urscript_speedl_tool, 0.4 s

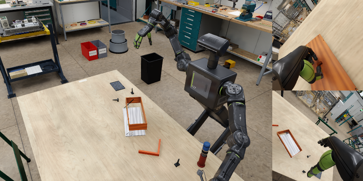R 67 581 1429, 0 100 0, -84 0 -54, 96, tips 15 -12 123, 21 106 124, 4 106 125, -13 107 122, -28 104 102. L 269 1087 536, 0 100 1, 97 0 25, 11, tips 18 -28 106, 18 -66 108, 6 -43 74, -10 -40 66, -22 -39 59. Base. Camera 1103, 1 56 83, 100 -2 0

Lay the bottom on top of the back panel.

speedl(in_tool([0.000, 0.001, 0.000, 0.00, 0.00, 0.00]), a=5) # right
rq_move(0) # right
set_thumb([0.000, 0.000, 0.000]) # right
set_index([0.000, 0.000, 0.000]) # right
set_middle([0.000, 0.000, 0.000]) # right
set_ring([0.000, 0.000, 0.000]) # right
set_little([0.000, 0.000, 0.000]) # right
speedl(in_tool([-0.003, -0.002, 0.028, -0.01, -0.01, -0.02]), a=5) # left
rq_move(225) # left
set_thumb([0.000, 0.000, 0.000]) # left
set_index([0.000, 0.000, 0.000]) # left
set_middle([0.000, 0.000, 0.000]) # left
set_ring([0.000, 0.000, 0.000]) # left
set_little([0.000, 0.000, 0.000]) # left
set_base([0.000, 0.000, 0.000])
